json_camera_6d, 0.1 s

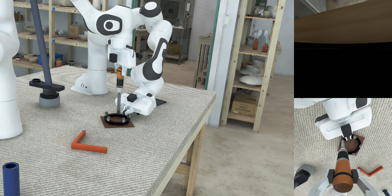R -120 -121 1399, -8 95 30, 55 29 -78, 32. L -101 67 1448, -58 56 -59, 79 24 -56, 0. Camera 528, 9 -95 -29
{"right": {"position": [-0.120, -0.121, 1.399], "rotation": [0.831, -0.105, 0.547, 0.552, 0.293, -0.781], "gripper": 0.032}, "left": {"position": [-0.101, 0.067, 1.448], "rotation": [0.171, 0.794, 0.583, 0.794, 0.240, -0.559], "gripper": 0.000}}

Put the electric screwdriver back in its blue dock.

{"right": {"position": [-0.118, -0.138, 1.394], "rotation": [0.829, -0.090, 0.552, 0.551, 0.294, -0.781], "gripper": 0.001}, "left": {"position": [-0.101, 0.072, 1.450], "rotation": [0.173, 0.789, 0.589, 0.796, 0.240, -0.556], "gripper": 0.000}}
